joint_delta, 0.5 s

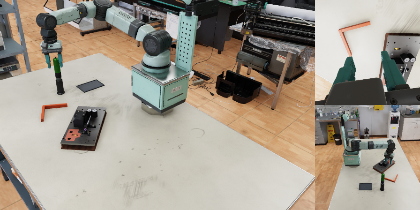R joints 77 72 86 88 113 -87 -50, 435 -327 264, -2 8 -100, -85 52 5, 48. Camera 1001 1020 933, -59 -60 -54, -74 68 5

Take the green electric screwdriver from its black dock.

R534523540449461446101506
